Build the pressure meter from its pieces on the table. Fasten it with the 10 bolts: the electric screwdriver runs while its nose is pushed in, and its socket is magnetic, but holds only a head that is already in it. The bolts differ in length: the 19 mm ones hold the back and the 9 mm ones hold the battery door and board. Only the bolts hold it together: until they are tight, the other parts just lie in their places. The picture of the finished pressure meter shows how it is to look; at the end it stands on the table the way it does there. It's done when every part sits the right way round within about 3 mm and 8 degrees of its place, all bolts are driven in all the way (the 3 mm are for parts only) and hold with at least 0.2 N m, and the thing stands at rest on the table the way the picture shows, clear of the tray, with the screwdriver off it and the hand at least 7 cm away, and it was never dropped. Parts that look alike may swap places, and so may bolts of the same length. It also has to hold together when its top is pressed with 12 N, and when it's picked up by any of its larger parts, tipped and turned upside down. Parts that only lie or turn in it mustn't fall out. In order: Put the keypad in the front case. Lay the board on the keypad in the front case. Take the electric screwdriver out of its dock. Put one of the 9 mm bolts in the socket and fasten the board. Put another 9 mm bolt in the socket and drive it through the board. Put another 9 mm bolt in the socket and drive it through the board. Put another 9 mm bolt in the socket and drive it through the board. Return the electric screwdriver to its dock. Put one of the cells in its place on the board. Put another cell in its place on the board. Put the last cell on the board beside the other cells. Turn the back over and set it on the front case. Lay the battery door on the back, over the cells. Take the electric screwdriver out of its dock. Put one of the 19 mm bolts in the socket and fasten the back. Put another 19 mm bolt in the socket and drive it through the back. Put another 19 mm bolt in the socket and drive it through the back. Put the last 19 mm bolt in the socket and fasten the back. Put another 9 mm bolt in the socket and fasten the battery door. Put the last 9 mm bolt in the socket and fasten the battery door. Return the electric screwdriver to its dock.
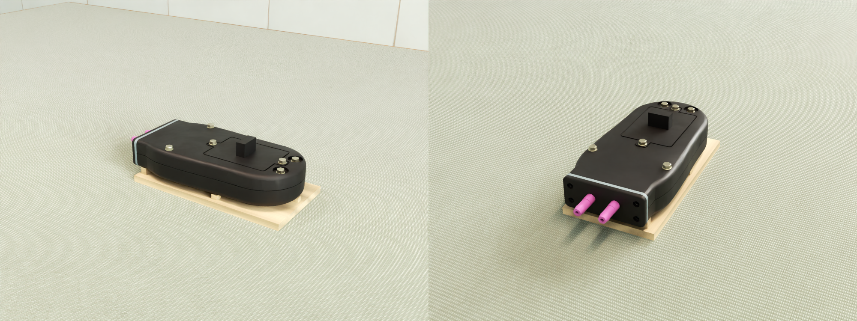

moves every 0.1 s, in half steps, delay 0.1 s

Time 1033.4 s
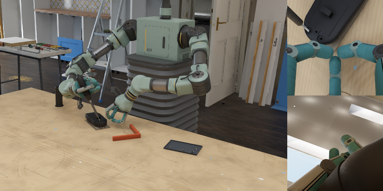C517 R445619662563472428566471569027t500527635i513512655m482509655e412619774 L463665681442580513504487599007t500512633i510494633m490494633e564607651

Rt502508493m501498501
Rt502508493
Rt502508493i501498500
Rt502508493
Rt502508493m502497500
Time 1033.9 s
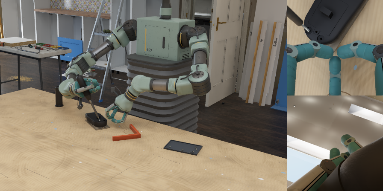C517 R445619662563472428566471569028t500527635i513512655m482509656e412619774 L463665681442580513504487599007t500512633i510494633m490494633e564607651

Rt502508493i500498500m503496499
Rt502508493m504495499
Rt502508493i499498500m505495498
Rt502508493
Rt502508493m503495499
Rt502508493
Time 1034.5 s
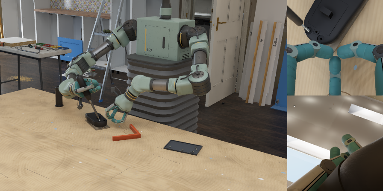C517 R445619662563472428566471569028t500527635i515514656m484509656e412619774 L463665681442580513504487599007t500512633i510494633m490494633e564607651

Rt502508493
Rt502508493
Rt502508493i499497500m501495499
Rt502508493
Rt502508493i500497500m502495499
Rt502508493i498496499m503495499
Rt502508493i497495499
Rt502508493i498496499
Rt502508493m502496499
Rt502508493
Rt502508493i498496499
Rt502508493m502495499
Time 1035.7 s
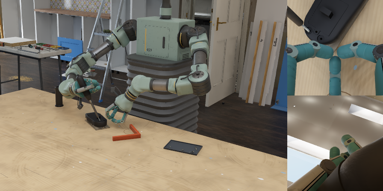C517 R445619662563472428566471569026t500527635i513513656m485508656e412619774 L463665681442580513504487599007t500512633i510494633m490494633e564607651

Rt502508493
Rt502508493
Rt502508493
Rt502508493m503495498
Rt502508493i501497500
Rt502508493
Rt502508493m502496499
Rt502508493m500497500
Rt502508493
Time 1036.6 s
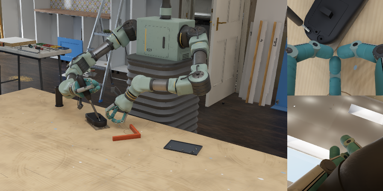C517 R445619662563472428566471569025t500527635i513512655m486507655e412619774 L463665681442580513504487599007t500512633i510494633m490494633e564607651

Rt502508493i501498500m500497500
Rt502508493
Rt502508493m501496499
Rt502508493m501496499
Rt502508493
Rt502508493
Rt502508493
Rt502508493
Rt502508493
Rt502508493m501496500
Rt502508493
Rt502508493m501497500
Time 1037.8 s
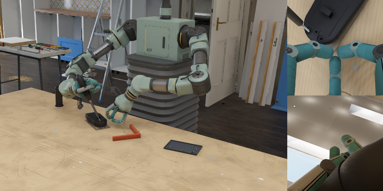C517 R445619662563472428566471569026t500527635i513512655m484508656e412619774 L463665681442580513504487599007t500512633i510494633m490494633e564607651

Rt502508493m501497499
Rt502508493m500497500
R502498502t502508493
R502500502t502508493m501496499
R502502500t502508493m502495499
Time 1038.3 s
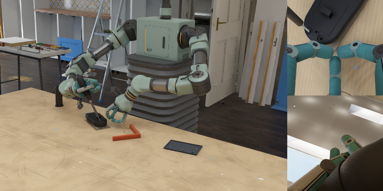C517 R445619662563472428566471569029t500527635i513512655m481511657e412619774 L463665681442580513505487599007t500512633i510494633m490494633e564607651

R500502500t502508493m504494498
Rt502508493
R500498500t502508493m504494498
R500498500t502508493m501495499
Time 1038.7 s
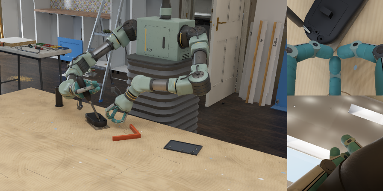C517 R445620662563472428566471569025t500527635i513512655m485508656e412620773 L463665681442580513504487599007t500512633i510494633m490494633e564607651

Rt502508493m500495499
R500498502t502508493m500496498
R500498502t502508493m499496498
R498498502t502508493
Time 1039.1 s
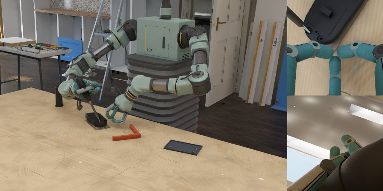C517 R445620662563472428566471569025t500527635i513512655m486508655e412620773 L463665681442580513505487599007t500512633i510494633m490494633e564607651

Rt502508493m499496498
R513496502502500510500t502508493m497497499
R529494502502500518500t502508493m495499500
R545492501501500528500t502508493m493500502
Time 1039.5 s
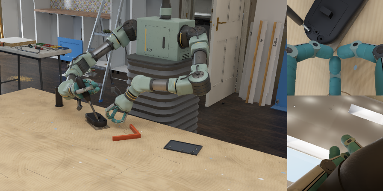C517 R445620662563473428567472569024t500527635i513512655m487506653e412619773 L463665681442580513504487599007t500512633i510494633m490494633e564607651

R555494501501500535500t502508493m498498501
R562494502501500538500t502508493m494500502
R565498501502500540500t502508493m502497500
R561502500501500538500t502508493
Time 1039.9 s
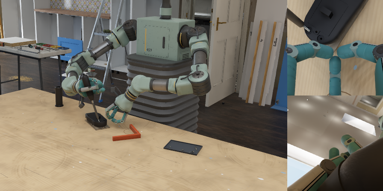C517 R453620662567484427571483569027t500527635i513512655m482508655e410616774 L463665681442580513505487599007t500512633i510494633m490494633e564607651

R555506501501500535500t502508493i499497500m504496499
R547506501502500530500t502508493m501497500
R541506502501500524500t502508493m501497500
R529502502502500518500t502508493i500498500m502497499
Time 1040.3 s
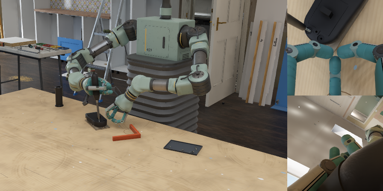C517 R461622662568496427573496569026t500527635i513513656m484508655e408612773 L463665681442580513504487599007t500512633i510494633m490494633e564607651

Rt502508493i499497499
R509498502t502508493m502496499
Rt502508493
Rt502508493i500497500
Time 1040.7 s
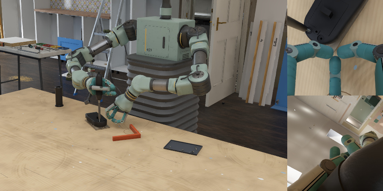C517 R464622662569500427573500569025t500527635i513513655m486508655e407611772 L463665681442580513505487599007t500512633i510494633m490494633e564607651

Rt502508493
Rt502508493m502496499
Rt502508493
R502498502t502508493
R502500502t502508493m500496500
R504504501t502508493
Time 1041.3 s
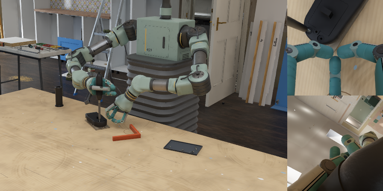C517 R464623662569500427573500569025t500527635i513513656m486508655e407611772 L463665681442580513505487599007t500512633i510494633m490494633e564607651

R504506501t502508493
R504506501t502508493
R502506502t502508493i499496499
R502506502t502508493m501495499
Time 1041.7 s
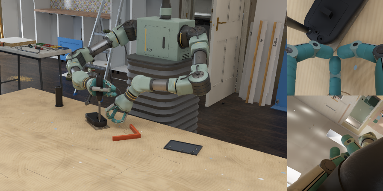C517 R464624661569500427573500569026t500527635i513513656m485508656e408612772 L463665681442580513504487599007t500512633i510494633m490494633e564607651

R502506502t502508493
R502506502t502508493
R500504502t502508493
R500504502t502508493m500496500
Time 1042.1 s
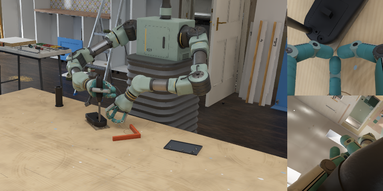C517 R464625661569501427573500569024t500527635i512511655m485508655e408612772 L463665681442580513505487599007t500512633i510494633m490494633e564607651

R500506502t502508493
Rt502508493
R502508502t502508493m499496500
Rt502508493
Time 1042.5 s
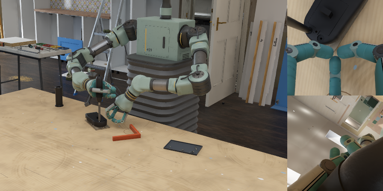C517 R464625661569501427573500569026t500527635i512511655m483509656e408612772 L463665681442580513504487599007t500512633i510494633m490494633e564607651

R500508502t502508493m501495499
R501510504t502508493i501498500
Rt502508493m504493498
R501510504t502508493m504493498
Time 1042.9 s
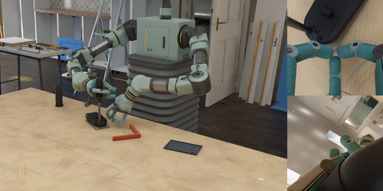C517 R464626661569502427573500569027t500527635i512512655m482510656e408612772 L463665681442580513504487599007t500512633i510494633m490494633e564607651

R501510504t502508493m504493498
R501512504t502508493i500498500m502495498
R503512504t502508493
R503514504t502508493m500495498
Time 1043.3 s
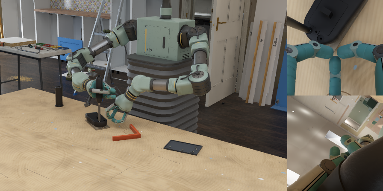C517 R464626661569502427573501569025t500527635i512512655m486508656e408612772 L463665681442580513504487599007t500512633i510494633m490494633e564607651

R503516504t502508493i501498501m500495498
R500516502t502508493m499495498
R500516502t502508493i500498500
R500518502t502508493i502498500m499496498
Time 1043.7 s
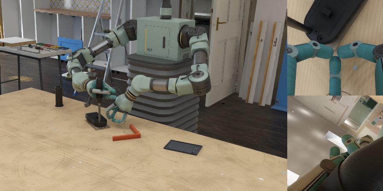C517 R464627661569503428572501569026t500527635i514514656m486506655e408612771 L463664681442580513504487599007t500512633i510494633m490494633e564607651

Rt502508493m499497498
R498518502t502508493i501497500m500497497
R499518504t502508493i499495500m499498498
Rt502508493m497500500
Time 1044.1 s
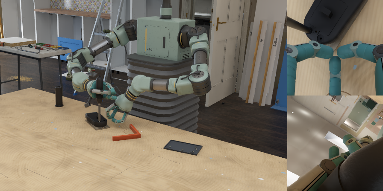C517 R464627661569503427573500569025t500527635i514515656m488505652e408612771 L463664681442580513504487599007t500512633i510494633m490494633e564607651

Rt502508493i500495500m498500501
R499518504t502508493m497501502
Rt502508493m500499501
Rt502508493i498494499m500499501
